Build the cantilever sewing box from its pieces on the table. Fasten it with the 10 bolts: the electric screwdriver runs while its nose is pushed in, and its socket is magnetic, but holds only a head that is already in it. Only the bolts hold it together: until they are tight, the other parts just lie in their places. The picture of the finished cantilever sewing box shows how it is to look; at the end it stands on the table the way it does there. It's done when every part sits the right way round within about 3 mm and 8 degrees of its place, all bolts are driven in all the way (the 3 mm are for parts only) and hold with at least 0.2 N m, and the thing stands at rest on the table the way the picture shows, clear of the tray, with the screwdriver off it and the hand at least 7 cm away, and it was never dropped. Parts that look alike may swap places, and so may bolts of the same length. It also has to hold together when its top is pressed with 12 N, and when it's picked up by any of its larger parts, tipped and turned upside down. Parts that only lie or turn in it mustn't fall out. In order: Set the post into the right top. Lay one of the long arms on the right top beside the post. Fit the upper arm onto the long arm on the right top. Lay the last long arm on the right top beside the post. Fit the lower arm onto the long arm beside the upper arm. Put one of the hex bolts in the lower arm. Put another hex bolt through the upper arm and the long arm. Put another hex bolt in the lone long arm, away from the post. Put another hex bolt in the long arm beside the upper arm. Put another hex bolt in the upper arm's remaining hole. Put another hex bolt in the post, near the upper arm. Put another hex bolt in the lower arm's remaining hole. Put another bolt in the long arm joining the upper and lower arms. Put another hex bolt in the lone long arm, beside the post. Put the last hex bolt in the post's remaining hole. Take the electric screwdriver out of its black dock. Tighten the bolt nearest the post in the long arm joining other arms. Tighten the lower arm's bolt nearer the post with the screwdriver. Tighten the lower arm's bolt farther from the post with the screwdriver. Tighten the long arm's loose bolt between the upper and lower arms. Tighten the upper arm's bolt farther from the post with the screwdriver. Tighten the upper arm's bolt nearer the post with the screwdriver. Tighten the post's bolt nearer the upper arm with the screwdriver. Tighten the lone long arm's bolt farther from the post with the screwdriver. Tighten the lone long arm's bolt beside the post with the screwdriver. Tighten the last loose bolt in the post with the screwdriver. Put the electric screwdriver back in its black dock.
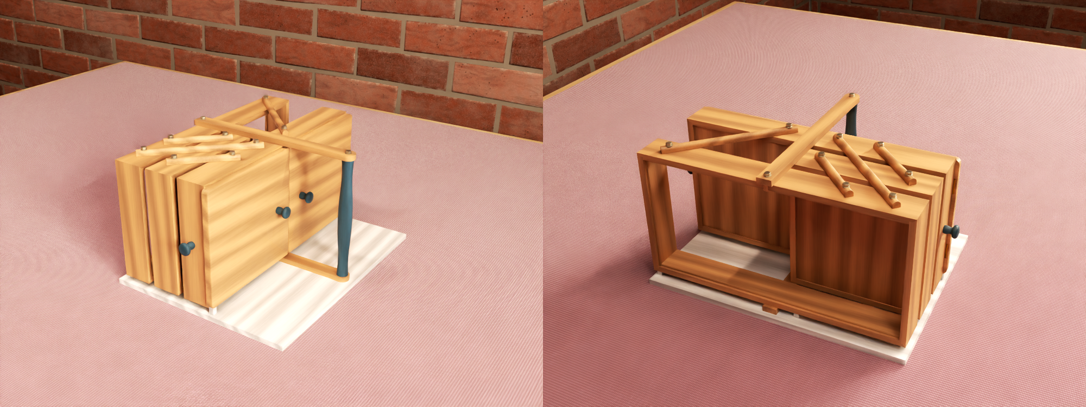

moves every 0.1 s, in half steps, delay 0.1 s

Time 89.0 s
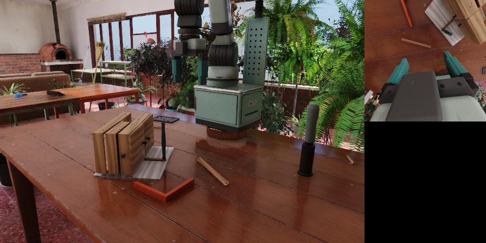C515 R506525457500600499428500569094e532424522

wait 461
R500492500
R500484500
R502480498500498500500
R505486497500494498500
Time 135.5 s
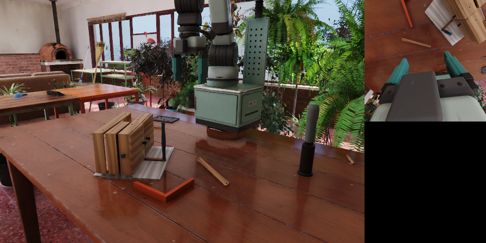C515 R506523457500600499428500569094e532423523

R509500491501486496500
R516516486501478494492
R523534481501470494500
R528546480501464492467
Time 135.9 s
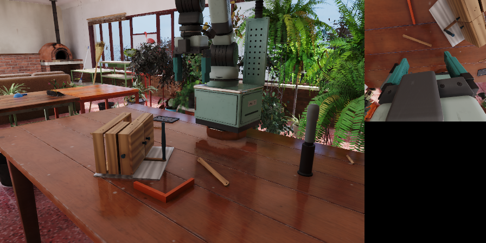C515 R508523455503600500420502560089e531424522

R528550478501462492500
R528554478502462490462
R530556478500462490500
R529560480500462490476
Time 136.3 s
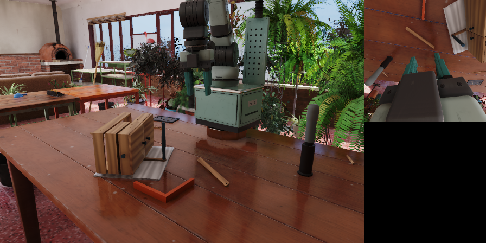C515 R514534451508600503407507537040e528429515

R529562480500460490500
R530564478498460489500
R528568478498462489500
R530572478498462489500
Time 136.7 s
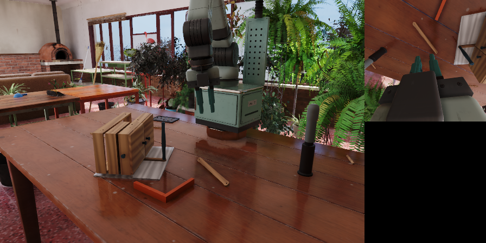C515 R520547447514599505401514510023e523436507

R529578480496462489500
R528584480494462489500
R526594480496464489500
R526602480496468489500
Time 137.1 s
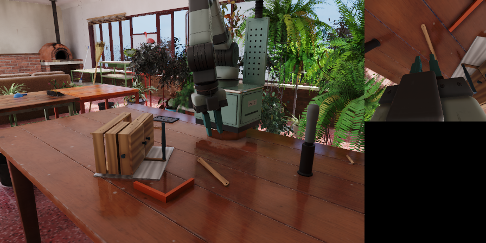C515 R526563443520598508404521483023e518447497

R521606483495474491500
R516602488497482495500
R509586493496490497500
R504572499
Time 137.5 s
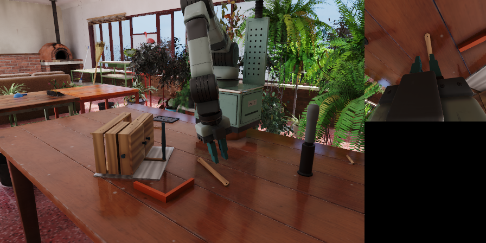C515 R530584439523597509409525467023e513464488

R498550500
R500532500500500500500
R498516498
hold
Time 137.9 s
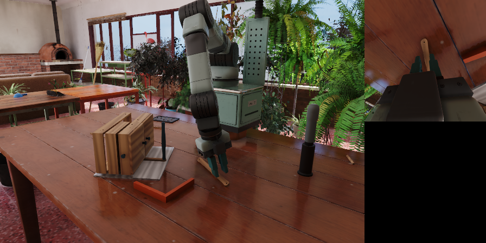C515 R530593439524597509410526466023e512472484

hold
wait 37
R502504500
R502510500
R502514502
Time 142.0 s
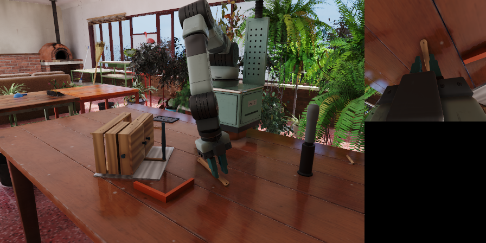C515 R530594439524597509410526466023e512473484

R502512502
R502510500
R500508500
R500506500
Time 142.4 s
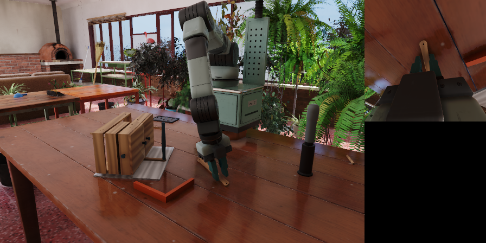C515 R530597439524597509410526466023e512475483

R500504500
hold
R500502500500500500477
hold
